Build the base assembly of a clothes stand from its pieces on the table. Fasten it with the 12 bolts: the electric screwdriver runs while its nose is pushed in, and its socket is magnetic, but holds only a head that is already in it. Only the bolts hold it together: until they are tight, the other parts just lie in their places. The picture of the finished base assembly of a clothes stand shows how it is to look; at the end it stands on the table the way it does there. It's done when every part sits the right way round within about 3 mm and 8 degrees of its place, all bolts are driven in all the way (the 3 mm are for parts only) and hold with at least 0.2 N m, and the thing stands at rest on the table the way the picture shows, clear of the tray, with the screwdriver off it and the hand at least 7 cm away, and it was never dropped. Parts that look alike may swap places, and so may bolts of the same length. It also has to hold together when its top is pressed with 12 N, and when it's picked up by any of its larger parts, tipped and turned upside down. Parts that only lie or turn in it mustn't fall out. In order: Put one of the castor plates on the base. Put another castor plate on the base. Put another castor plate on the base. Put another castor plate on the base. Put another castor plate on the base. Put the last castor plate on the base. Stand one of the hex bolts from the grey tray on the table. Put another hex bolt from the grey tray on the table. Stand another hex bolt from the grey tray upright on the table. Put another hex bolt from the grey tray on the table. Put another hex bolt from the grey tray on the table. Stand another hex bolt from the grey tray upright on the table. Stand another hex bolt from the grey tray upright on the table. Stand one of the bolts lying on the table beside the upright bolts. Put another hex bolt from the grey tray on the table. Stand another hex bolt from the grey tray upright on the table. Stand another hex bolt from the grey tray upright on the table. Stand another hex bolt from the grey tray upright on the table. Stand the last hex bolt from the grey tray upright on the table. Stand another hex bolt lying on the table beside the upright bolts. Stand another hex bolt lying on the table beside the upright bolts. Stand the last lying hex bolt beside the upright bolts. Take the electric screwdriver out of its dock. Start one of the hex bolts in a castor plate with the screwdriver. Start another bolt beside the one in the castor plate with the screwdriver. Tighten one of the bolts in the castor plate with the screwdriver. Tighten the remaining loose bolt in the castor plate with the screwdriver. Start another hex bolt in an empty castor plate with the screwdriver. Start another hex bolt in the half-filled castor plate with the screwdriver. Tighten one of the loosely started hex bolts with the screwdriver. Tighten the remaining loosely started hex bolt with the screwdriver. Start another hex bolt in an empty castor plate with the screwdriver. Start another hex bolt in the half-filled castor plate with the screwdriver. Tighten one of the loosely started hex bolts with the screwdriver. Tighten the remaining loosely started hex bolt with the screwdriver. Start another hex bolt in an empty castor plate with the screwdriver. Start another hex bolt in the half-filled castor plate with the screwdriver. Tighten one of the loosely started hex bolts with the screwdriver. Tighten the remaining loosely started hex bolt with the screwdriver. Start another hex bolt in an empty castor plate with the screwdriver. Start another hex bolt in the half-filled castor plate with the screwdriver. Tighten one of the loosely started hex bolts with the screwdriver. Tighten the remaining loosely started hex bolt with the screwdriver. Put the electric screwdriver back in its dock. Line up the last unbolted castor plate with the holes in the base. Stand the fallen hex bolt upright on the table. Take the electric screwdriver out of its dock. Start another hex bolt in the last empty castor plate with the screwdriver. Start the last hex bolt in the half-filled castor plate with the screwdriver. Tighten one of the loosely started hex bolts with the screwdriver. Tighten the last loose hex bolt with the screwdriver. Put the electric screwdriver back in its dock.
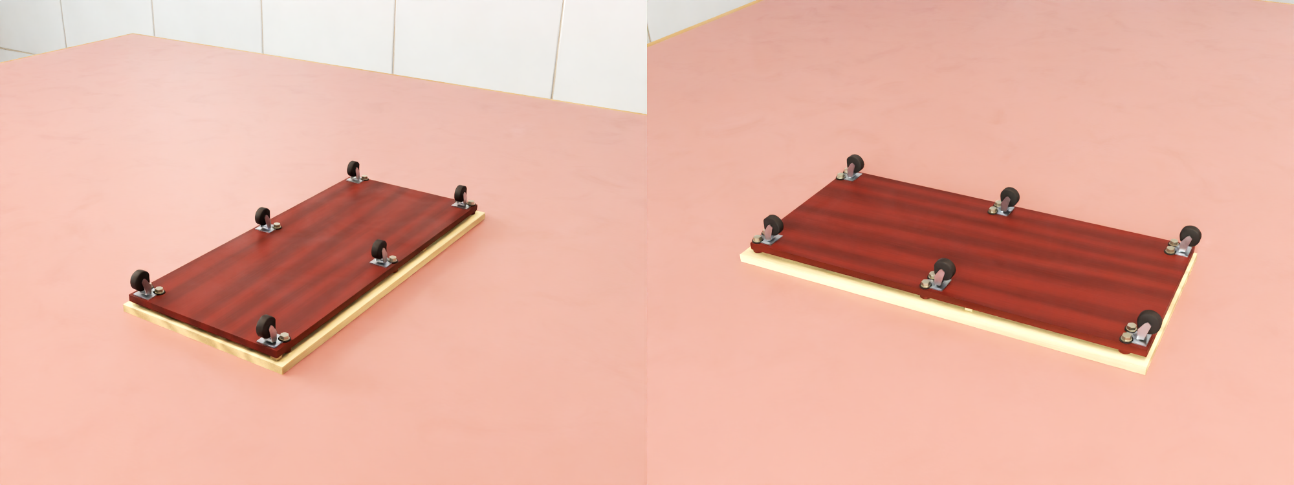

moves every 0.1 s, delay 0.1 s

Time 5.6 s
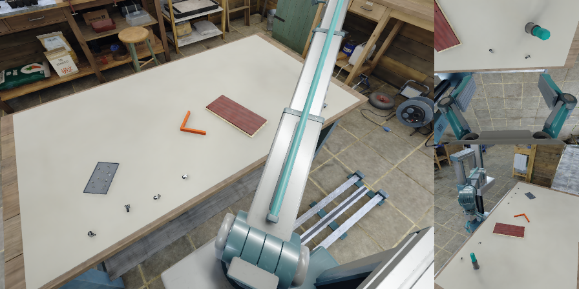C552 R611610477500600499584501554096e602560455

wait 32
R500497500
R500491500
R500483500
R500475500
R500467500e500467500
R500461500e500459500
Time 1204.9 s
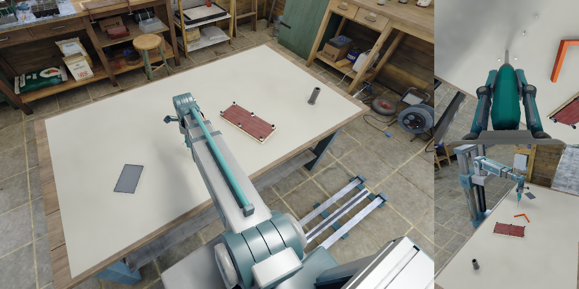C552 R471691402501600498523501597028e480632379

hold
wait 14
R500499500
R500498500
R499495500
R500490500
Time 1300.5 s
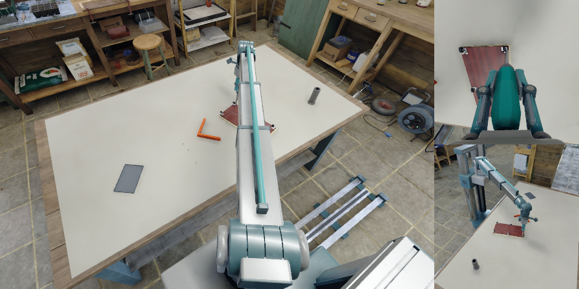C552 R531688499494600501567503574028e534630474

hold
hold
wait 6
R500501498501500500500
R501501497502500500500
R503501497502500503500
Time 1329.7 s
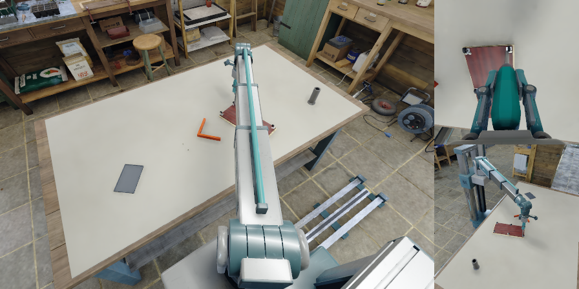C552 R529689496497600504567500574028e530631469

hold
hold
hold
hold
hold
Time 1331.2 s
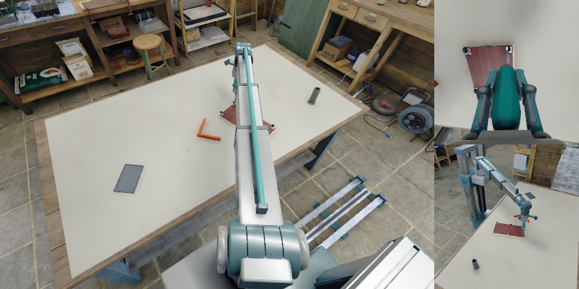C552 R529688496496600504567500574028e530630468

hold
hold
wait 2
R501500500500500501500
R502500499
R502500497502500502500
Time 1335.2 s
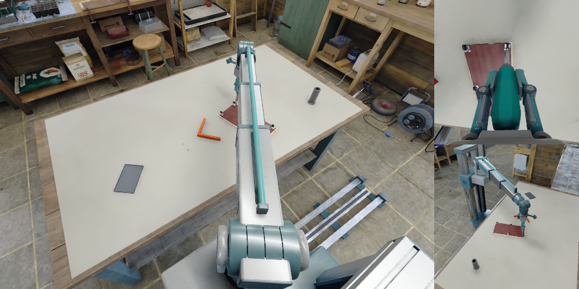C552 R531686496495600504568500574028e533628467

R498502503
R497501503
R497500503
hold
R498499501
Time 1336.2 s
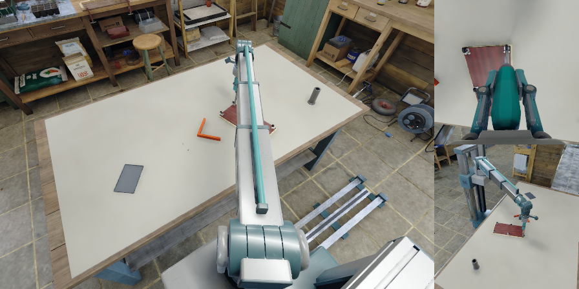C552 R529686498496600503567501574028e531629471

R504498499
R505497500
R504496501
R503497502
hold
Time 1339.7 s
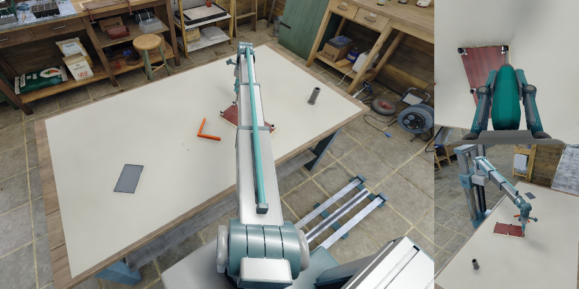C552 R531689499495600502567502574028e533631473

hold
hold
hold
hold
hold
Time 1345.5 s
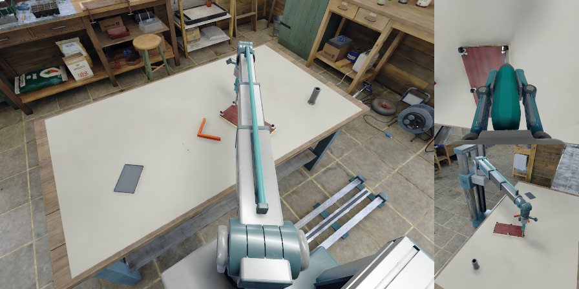C552 R531689499495600502567502574028e533631472

hold
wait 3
R501501499501500501500
R503501499501500503500
R506501499501500506500
R510501501499500509500
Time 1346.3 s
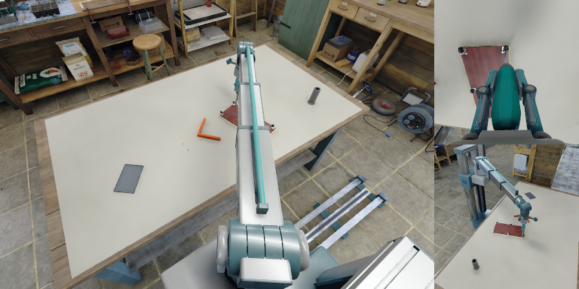C552 R531689499494600503567502574028e534631472

R513502503497500512500
R515503503497499513500
R515503501499499514500
R515504499501499514500
R515504498501500514500
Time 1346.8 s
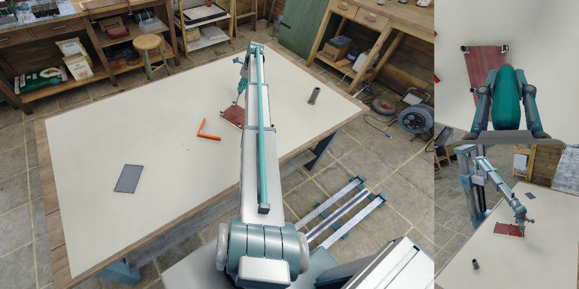C552 R536689499479598501566514574028e546632474

R514504498501500513500
R512504498501500512500
R509503498501500509500
R506502499500500506500
R503501499500500504500
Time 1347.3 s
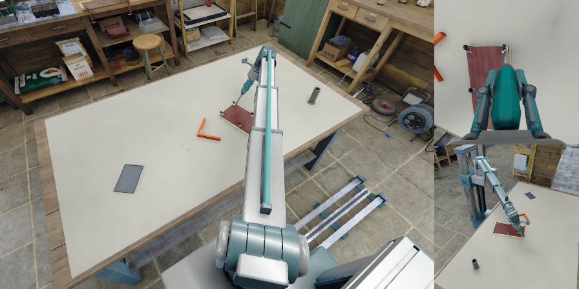C552 R542691499463593503563523574028e559636472

R502499500
R501498500
R501496500
hold
hold
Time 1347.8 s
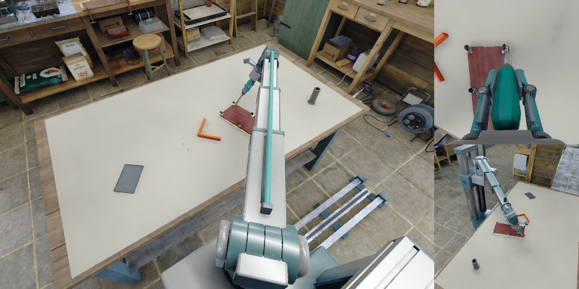C552 R543691498460592503562525574028e561637472

hold
hold
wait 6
R499498500500500499500
R496494499500500495500
R490490498500500490500
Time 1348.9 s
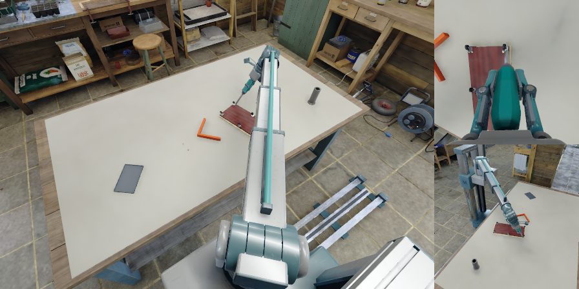C552 R543690499460592503562525574028e561636472

R483487496500500484500
R477487495500501481500
R474489495500501480500
R473493496500501481500
R476497497500500484500
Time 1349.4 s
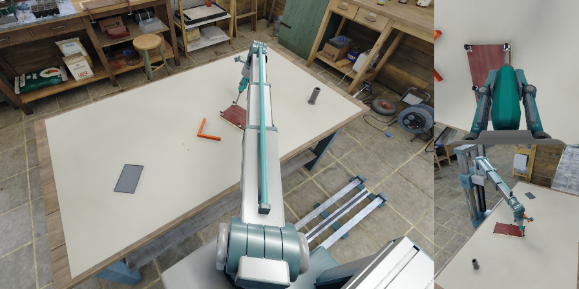C552 R535686497481598503566511574028e546630470

R480499498500500487500
R488501499
R493504499
R498505500
R499506500
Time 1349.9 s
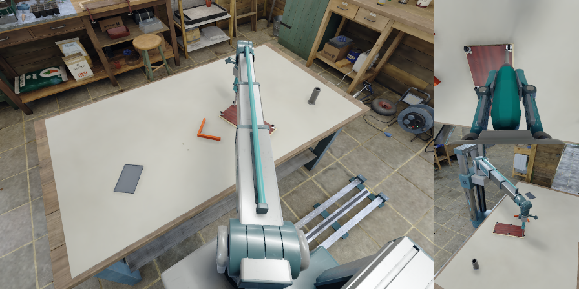C552 R529686496495600503567501574028e532629469

R500506500
R500507500
R500509500
R499511501
hold
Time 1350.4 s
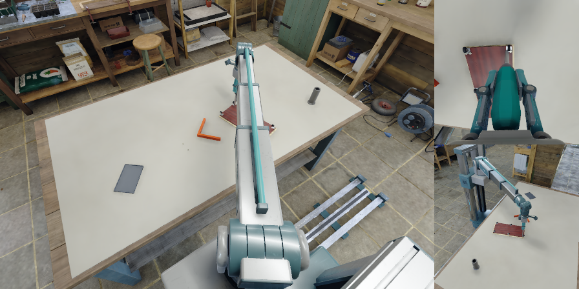C552 R529688497495600503567501574028e531630470

hold
hold
R500506501
hold
hold
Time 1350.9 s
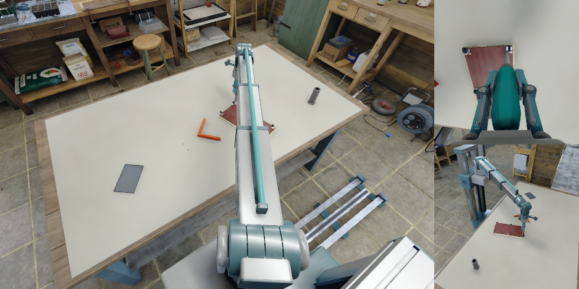C552 R529689497495600503567501574028e531631470

hold
hold
hold
hold
hold
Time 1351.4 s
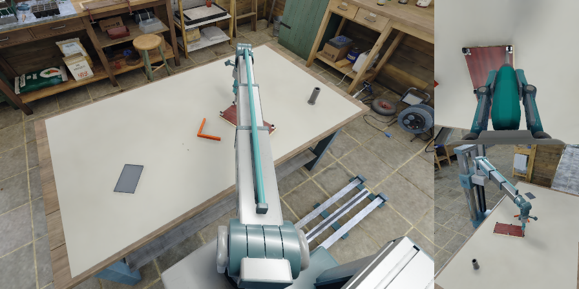C552 R529689497495600503567501574028e531632470

hold
hold
hold
hold
hold
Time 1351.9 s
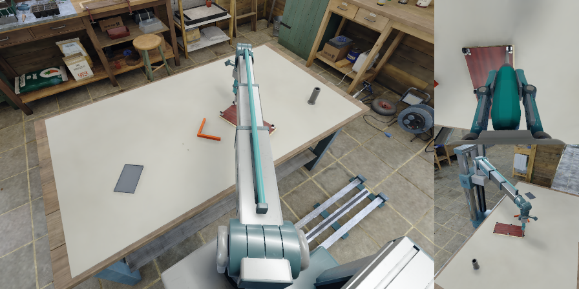C552 R529689497495600503567502574028e531632470

hold
hold
hold
hold
hold
hold
hold
hold
hold
hold
hold
hold
hold
hold
hold
hold
R500505501
R500506501
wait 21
R500504501
R500501501
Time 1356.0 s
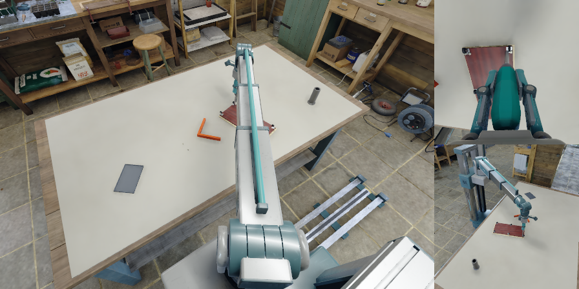C552 R529690497495600503567502574028e531632470

R500499501
R500498501
R500499500
hold
hold
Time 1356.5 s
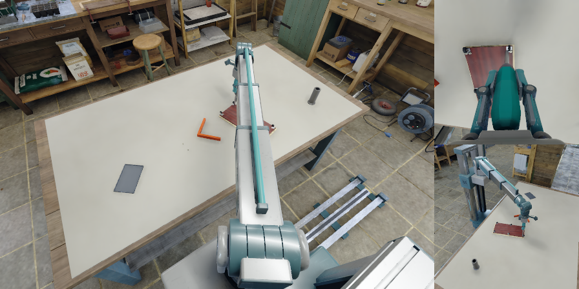C552 R529689497495600503567502574028e531631470

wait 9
R500501500
R500501498502500500500
R501501495504500501500
R501501492507500500500
R499502488510501499500
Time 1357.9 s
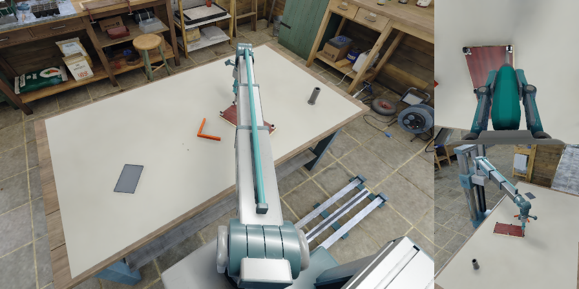C552 R529689496494600505567500574028e531631468

R498503485513501498500
R499503484514501499500
R501503484514500501500
R502504485513500502500
R503504486513500502500
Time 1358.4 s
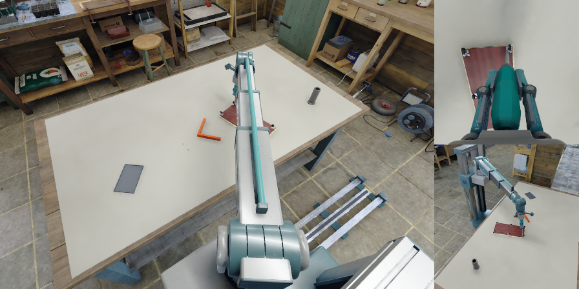C552 R529689490495597523568487572028e531632453

R503504488512500502500
R503504490510500502500
R502503493507500502500
R501502496
R501500498502500500500
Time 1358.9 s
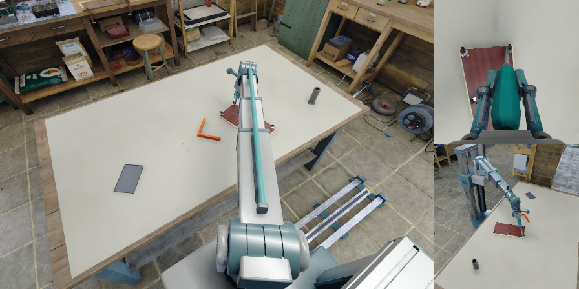C552 R530691486492593537568479570028e533636440

R500499499
R500497499
R500496498
hold
hold
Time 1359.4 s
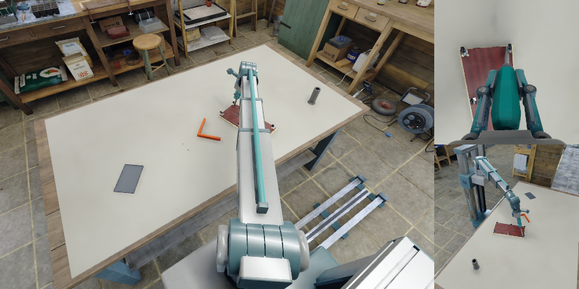C552 R530690485492592537568478570028e534636438

hold
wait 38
R500493498
R498485496499500500500
R491480493494500499500
R482479490489500499500
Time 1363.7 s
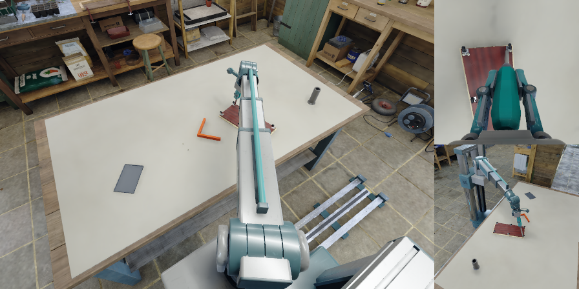C552 R530689484492592537568478570028e533634438

R473482490483500498500
R468483490480500498500
R466485490479499498500
R468487491481499499500
R474493493485499499500
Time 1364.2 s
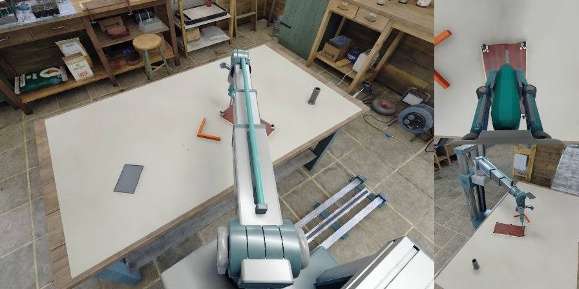C552 R521682480494598518568491573028e524625445

R480499495489500499500
R488502497
R493502498
hold
hold
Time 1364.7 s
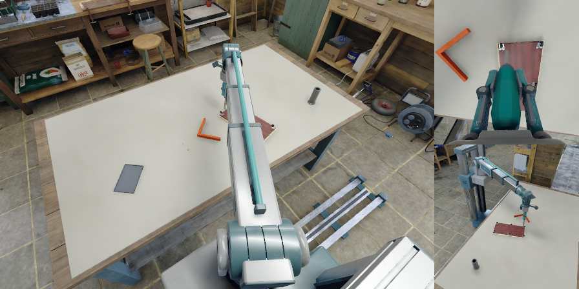C552 R513680478496600503567501574028e517623451

hold
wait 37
R499504498
R499510496
R497514496499500500500
R497514496
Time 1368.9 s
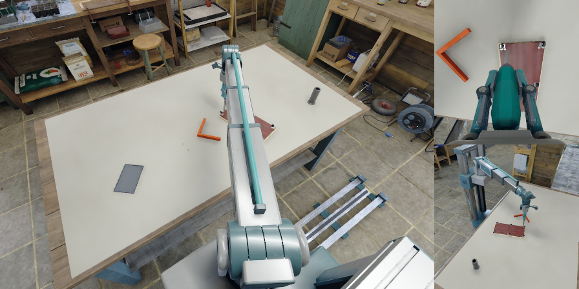C552 R512682478496600503567501574028e516625451

R497511498
R498509499
R499507500
R500506500
R500506500
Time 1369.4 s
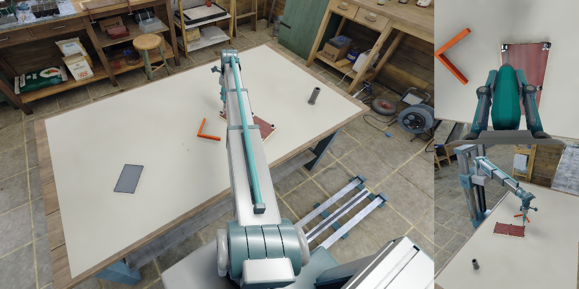C552 R512687477496600502567501574028e516629450

R500508500
R500509500
R500510500
R500510500
R500508500500500500500
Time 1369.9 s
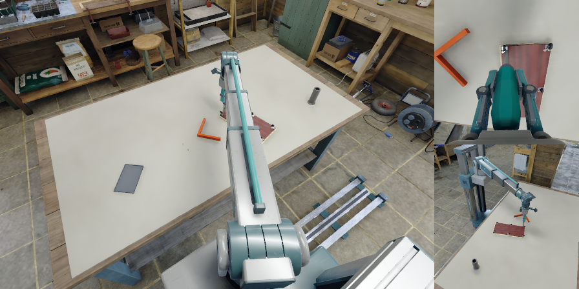C552 R511689477495600503567501574028e516631451

hold
hold
hold
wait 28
R500504500
R500502500
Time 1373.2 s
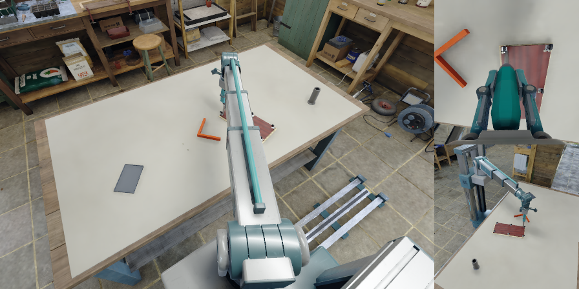C552 R511690477495600503567501574028e516632450

R500500500
R500498500
R500498500
hold
hold
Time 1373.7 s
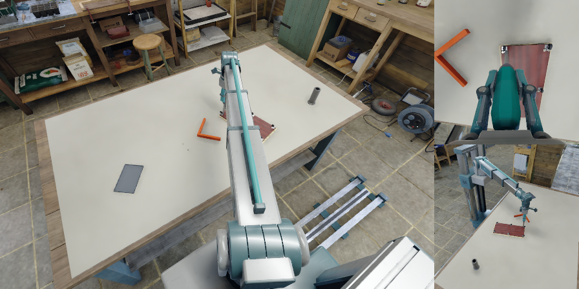C552 R511689477495600503567501574028e516631450

hold
R500501500
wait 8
R501501500500500501500
R503501500500500503500
R505501500501500505500
R509502501499500508500
R512502503498500511500
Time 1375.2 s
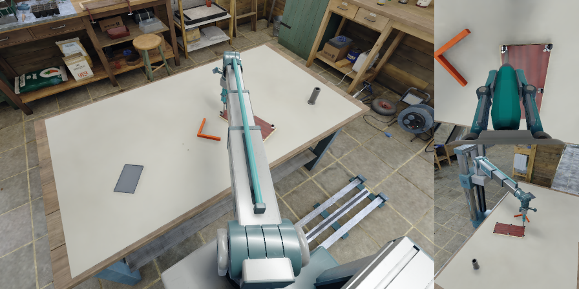C552 R513689477492600503567503574028e518631450

R514503504497499513500
R515504502498499514500
R515504500500500514500
R515504499501500514500
R514504499502500514500
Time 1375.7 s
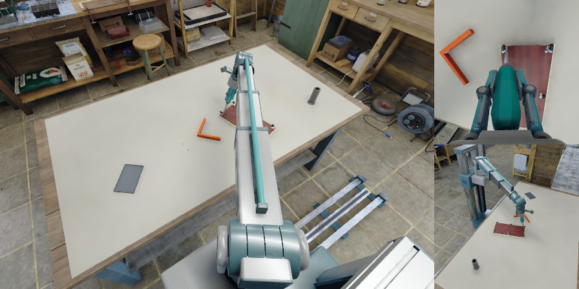C552 R518689478474597501565517574028e530633452

R513504499501500512500
R510504499501500510500
R507503499501500507500
R504501499
hold
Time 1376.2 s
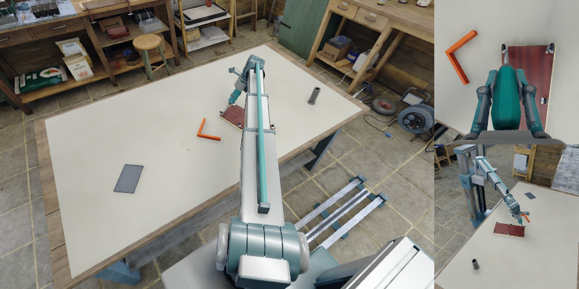C552 R523691477461592502562525574028e542636451

R501498500
R502497500
R502496500
hold
hold
hold
